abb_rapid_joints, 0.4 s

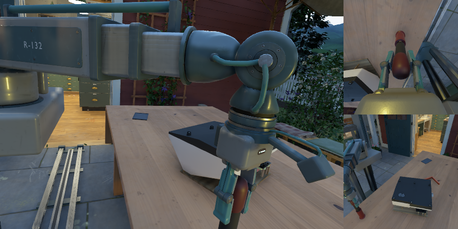R joints 41 91 46 47 0 -92 -147, 466 -362 943, 0 0 -100, -96 -27 0, 33. Torso joints 668. Base. Camera 261 -583 1163, 35 90 -26, 94 -33 10
MoveAbsJ [41.0,91.3,46.5,46.7,-0.1,-91.6,-146.6], vmax, fine, tool0;
g_MoveTo 33.5;
Set_torso [668.3];
Set_base [0.0,0.0,0.0];

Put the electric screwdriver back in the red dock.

MoveAbsJ [41.0,90.9,46.4,46.6,-0.1,-91.3,-146.6], vmax, fine, tool0;
g_MoveTo 15.4;
